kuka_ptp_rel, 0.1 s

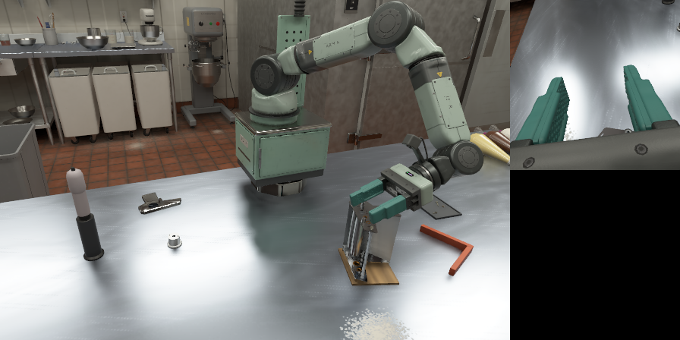R joints -31 61 -16 86 -50 77 -37, 507 -47 211, -3 -94 -33, -100 3 0, 55. Camera 975 -466 579, -84 32 -44, 35 94 1

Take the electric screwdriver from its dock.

PTP_REL {A1 2.62, A2 -1.45, A3 0.04, A4 0.87, A5 1.29, A6 -1.38, A7 -0.82}
GRIP(56.5)
